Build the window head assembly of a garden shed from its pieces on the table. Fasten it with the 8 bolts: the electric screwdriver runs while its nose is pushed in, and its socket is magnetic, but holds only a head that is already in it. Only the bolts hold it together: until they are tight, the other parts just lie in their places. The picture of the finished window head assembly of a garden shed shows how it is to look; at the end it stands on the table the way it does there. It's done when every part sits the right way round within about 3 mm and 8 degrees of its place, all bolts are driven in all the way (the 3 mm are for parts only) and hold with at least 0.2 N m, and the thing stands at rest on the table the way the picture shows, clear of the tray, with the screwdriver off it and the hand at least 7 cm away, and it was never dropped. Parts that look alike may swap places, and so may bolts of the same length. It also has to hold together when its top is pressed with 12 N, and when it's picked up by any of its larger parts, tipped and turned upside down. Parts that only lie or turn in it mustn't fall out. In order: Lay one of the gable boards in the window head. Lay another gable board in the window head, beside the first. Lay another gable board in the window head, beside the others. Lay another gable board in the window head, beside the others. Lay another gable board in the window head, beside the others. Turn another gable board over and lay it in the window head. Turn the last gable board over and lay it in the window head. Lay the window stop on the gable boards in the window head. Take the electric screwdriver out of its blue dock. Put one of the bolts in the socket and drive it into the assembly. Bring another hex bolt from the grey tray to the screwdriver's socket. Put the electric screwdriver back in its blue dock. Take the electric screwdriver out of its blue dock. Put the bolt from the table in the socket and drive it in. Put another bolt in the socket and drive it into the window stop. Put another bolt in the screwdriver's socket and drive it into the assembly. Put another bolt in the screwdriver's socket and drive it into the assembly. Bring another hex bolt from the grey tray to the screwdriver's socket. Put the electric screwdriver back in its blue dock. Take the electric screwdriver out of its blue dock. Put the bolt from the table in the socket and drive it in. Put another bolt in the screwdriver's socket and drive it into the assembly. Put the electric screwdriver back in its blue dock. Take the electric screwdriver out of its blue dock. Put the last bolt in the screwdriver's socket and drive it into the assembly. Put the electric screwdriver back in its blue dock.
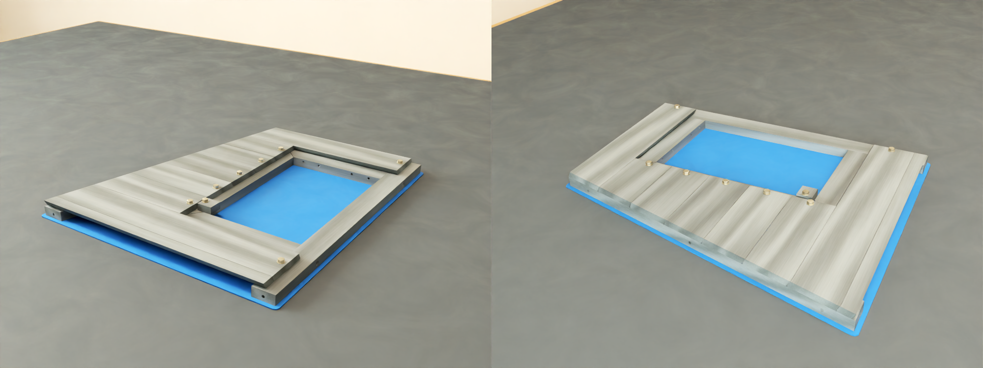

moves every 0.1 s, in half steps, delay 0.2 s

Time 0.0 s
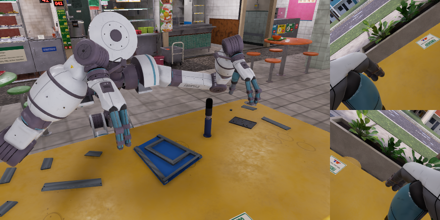C524 R463587408500600500546500411119t521487652i530630654m506630655e364607423 L592598506500600500453500588119t521513652i530370654m506370654e588617617

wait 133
R500494500 L500494500e499490504
R500486500 L500486500e499476512
R499474502 L499476502e500464514
R499466502 L499468502e499458512
R499458502 L500456500e498450510
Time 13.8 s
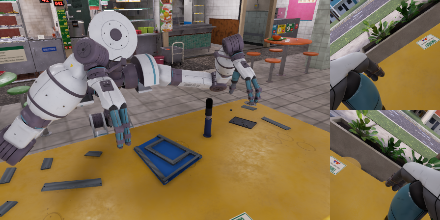C524 R463585408500600500546500411119t521487652i530630654m506630655e364604423 L592596506500600501453500588119t521513652i530370654m506370654e588612618

R499452502498500499500 L500450500e498442510
R500446500e504454508 L499444502498500499500e496438509
R500438500e509448509 L500438500e495436507
R500434500e505438511 L501432498e495432504
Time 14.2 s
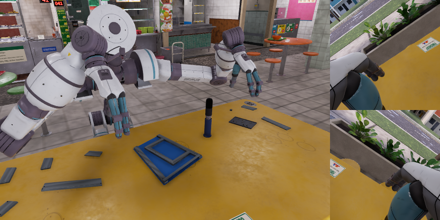C524 R462574408500600500546499411119t521487652i530630654m506630655e364594424 L592586507500600501453500588119t521513652i530370654m506370654e588600620

R500428500e501432513 L500428500e493428503
R500424500e504430515 L499424502e492426504
R499422502e503428519 L500422500e491424503
R499422502e501428523 L500422500e488424504
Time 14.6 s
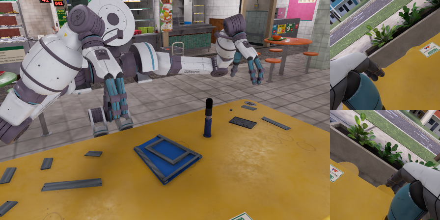C524 R462559408500600500546500411119t521487652i530630654m506630655e365579425 L592571507501600500453500589119t521513652i530370654m506370654e589584620

R500424500e502430528 L500424500e484426506
R500426500498500499500e502432533 L500428500e481428506
R499430502e500436539 L500432500497500500500e478432507
R499438502e499440543 L499438502e475438507
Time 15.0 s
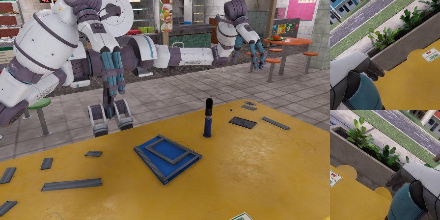C524 R462540409501600499546499411119t521487652i530630654m506630655e366564426 L592552507501600500453500589119t521513652i530370654m506370654e589568620

R502446501e500448549 L499446502e472444505
R503456500e501456554 L501456498e472452502
R501468498e502468557 L502466497e471462499
R500480497502500501500e503480558 L501478498503500500500e470472498
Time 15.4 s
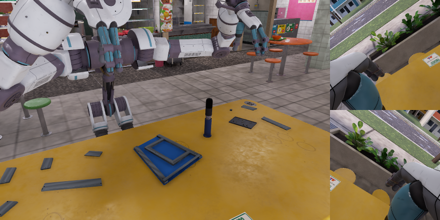C524 R462529409501600499546499411119t521487652i530630654m506630655e366551428 L592541507501600499453501589119t521514652i530370654m506370654e588555621

R501492496e507492556 L501490498e470484498
R502504497502500501500e509504553 L501500496502500501500e471496497
R502508497e508508547 L501506496e473502496
Re504504539 Le478502497
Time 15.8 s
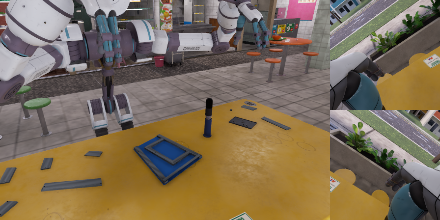C524 R462525408501600500546500411119t521487652i530630654m506630655e366550431 L592537507501600500453501589119t521513652i530370654m506370654e587551621

Re501498530 L500502500e484500499
hold
hold
hold
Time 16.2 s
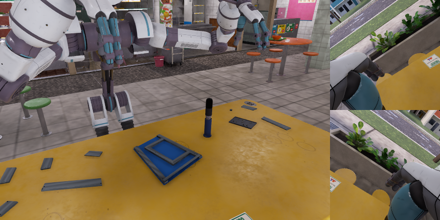C524 R463526408501600500546500411119t521487652i530630654m506630655e367549436 L592537506500600500453500588119t521514652i530370654m506370654e584551622

B496503499
B487509498
B475516497
B464523496
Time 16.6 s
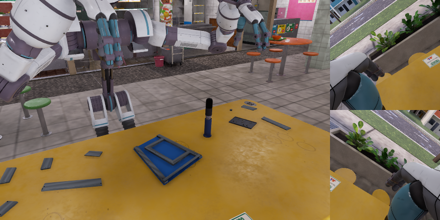C524 R462528409500600501546501411119t521487652i530630654m506630655e367550438 L592539507500600501454499589119t521513652i530370654m506370654e585552623

B455528495
B450531494
B450532493
B452531494
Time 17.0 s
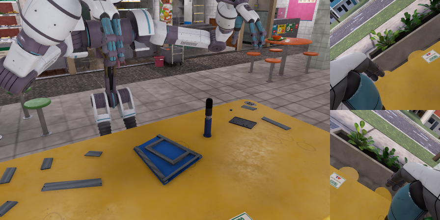C524 R462526428500600500545500411119t521487652i530630654m506630655e366550460 L593538524500600501455500589119t521513652i530370654m506370654e587551642

B457528494
B465523495
B475517497
B487509499
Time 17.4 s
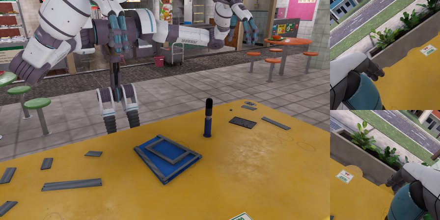C524 R461526452500600500543500410119t521487652i530630654m506630655e366550484 L594538546500600500457500590119t521513652i530370654m506370654e590551662

hold
hold
hold
hold
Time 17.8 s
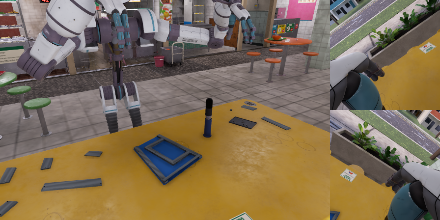C524 R462526458500600500543500410119t521487652i530630654m506630655e367550488 L594538551500600500457500590119t521514652i530370654m506370654e591551666

hold
hold
hold
hold
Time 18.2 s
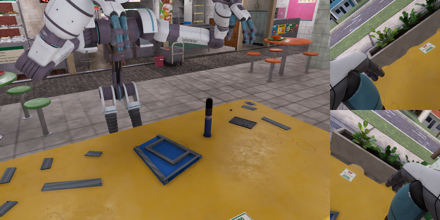C524 R461526457500600500543500410119t521487652i530630654m506630655e367550488 L594538550500600500457500590119t521514652i530370654m506370654e591551665

hold
hold
R501498503 E499499
L501500503 E491487
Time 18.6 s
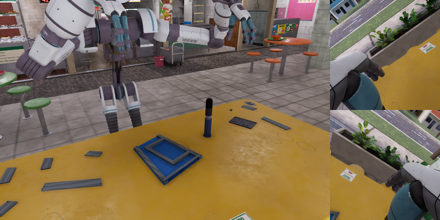C524 R461527456500600500543500410119t521487652i530630654m506630655e367550488 L594538550500600500457500590119t521514652i530370654m506370654e591551665

E478468
E469455
E472460
hold
